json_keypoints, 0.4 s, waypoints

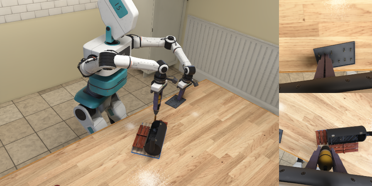R 485 -152 192, 1 -2 -100, 0 -100 2, 36. L 499 252 17, -16 4 -99, -23 -97 0, 2. Base. Camera 935 -1310 1094, -37 75 -55, 88 48 6
{"right": {"points": [484.4, -150.6, 311.6, 485.1, -124.5, 191.2, 485.0, -180.5, 192.0]}, "left": {"points": [518.8, 247.1, 135.2, 496.9, 241.2, 16.9, 501.9, 262.4, 16.9]}, "base": [0.0, 0.0, 0.000]}

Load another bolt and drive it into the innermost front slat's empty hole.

{"right": {"points": [483.5, -156.2, 310.6, 483.5, -133.7, 190.5, 483.4, -179.7, 190.7]}, "left": {"points": [518.8, 247.3, 133.1, 496.8, 242.3, 14.8, 501.4, 261.8, 14.9]}}
